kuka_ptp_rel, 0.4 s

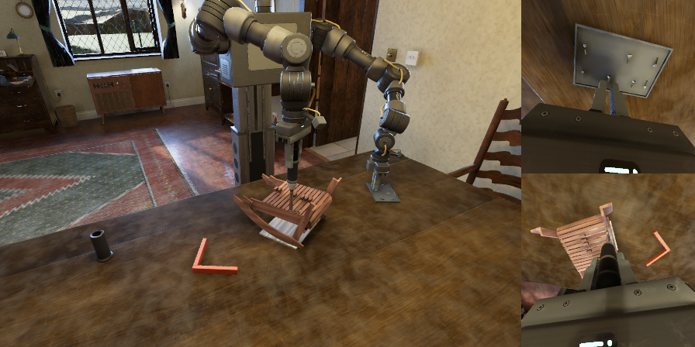R joints 104 10 -127 70 -61 25 -58, 632 -175 299, 0 0 -100, 50 -87 0, 31. L joints 60 34 -95 75 -62 -18 9, 501 300 29, 0 0 -100, 89 -47 0, 9. Torso joints 868. Base. Camera 1287 -552 657, -81 34 -47, 40 92 -2

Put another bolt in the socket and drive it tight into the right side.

R: PTP_REL {A1 -0.36, A2 -0.13, A3 -0.12, A4 -0.37, A5 0.18, A6 -0.06, A7 -0.12}
R: GRIP(0.0)
L: PTP_REL {A1 -0.63, A2 -0.58, A3 -0.21, A4 -1.61, A5 0.97, A6 0.23, A7 -1.05}
L: GRIP(9.7)
